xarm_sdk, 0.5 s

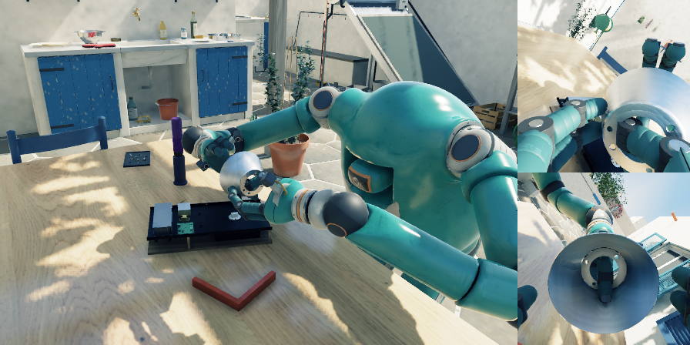R 516 -13 250, 1 100 0, 49 -1 87, 118, tips 0 -68 146, 12 67 147, -12 67 146. L 542 38 234, 32 -94 -15, -75 -34 57, 0, tips 0 7 144, 12 -5 146, -12 -7 146. Base. Camera 891 683 590, -48 -78 -39, -86 52 1
right.set_servo_cartesian([515.5, -13.1, 249.5, 89.9, -29.5, 179.2])
right.set_gripper_position(797)
right.move_thumb(0.0, -68.3, 145.5)
right.move_index(11.5, 66.9, 146.7)
right.move_middle(-11.5, 67.3, 146.5)
left.set_servo_cartesian([542.2, 37.6, 234.0, 104.6, -54.1, 6.9])
left.set_gripper_position(0)
left.move_thumb(0.0, 6.9, 144.0)
left.move_index(11.5, -5.1, 146.4)
left.move_middle(-11.5, -7.4, 146.2)
base.move(0.0, 0.0, 0.0)

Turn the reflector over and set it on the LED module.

right.set_servo_cartesian([516.0, -7.7, 249.7, 89.9, -29.6, 179.2])
right.set_gripper_position(724)
right.move_thumb(0.0, -62.2, 145.5)
right.move_index(11.5, 61.9, 146.7)
right.move_middle(-11.5, 61.0, 146.5)
left.set_servo_cartesian([542.1, 37.5, 234.1, 104.6, -54.1, 6.9])
left.move_thumb(0.0, 3.6, 142.9)
left.move_index(11.5, -1.4, 144.6)
left.move_middle(-11.5, -4.6, 145.2)
